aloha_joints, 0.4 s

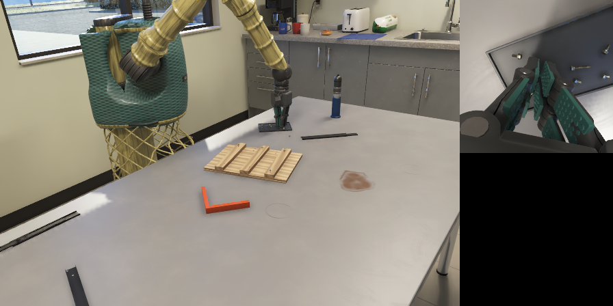R joints 133 12 21 110 -45 -35 -19, 688 -136 781, -1 -3 -100, -91 42 0, 6. Torso joints 528. Base. Camera 831 -1717 1374, -22 88 -42, 98 21 -6
[2.316, 0.205, 0.358, 1.928, -0.793, -0.616, -0.333, 0.06, 0.528, 0.000, 0.000, 0.000]

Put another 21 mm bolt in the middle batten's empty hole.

[2.319, 0.206, 0.359, 1.928, -0.792, -0.620, -0.334, 0.00, 0.528, 0.000, 0.000, 0.000]
